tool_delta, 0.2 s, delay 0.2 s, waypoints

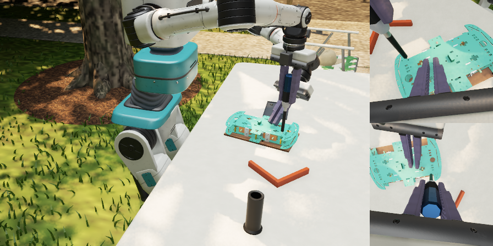R 326 471 1051, 1 100 0, 66 0 -75, 28. L 309 588 1113, -53 71 -47, -66 0 75, 9. Base. Camera 658, -1 47 88, 100 1 0

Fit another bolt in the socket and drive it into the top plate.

R499501506500500502490 L496500504500500499501 B500500500
